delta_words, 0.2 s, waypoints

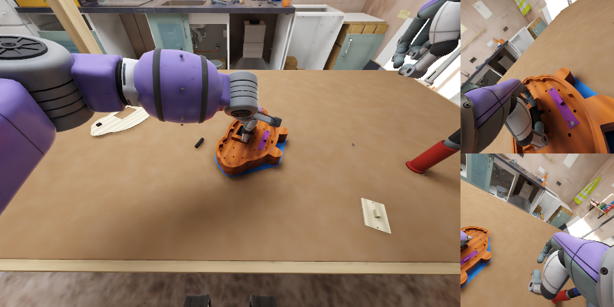R 290 118 280, 0 100 0, 34 0 94, 8, tips 18 31 106, 18 63 108, 6 43 74, -10 40 66. L 62 354 386, -7 100 6, -40 3 -92, 23, tips 17 -21 107, 17 -72 108, 6 -44 66, -10 -42 59. Base. Head 0 50. Camera 1151, 0 77 64, 100 0 0

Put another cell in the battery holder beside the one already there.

R close 1t500501500i500500499m500500500r500500499 L close 1t500501500i500499500m500500500r500501501 B500500500
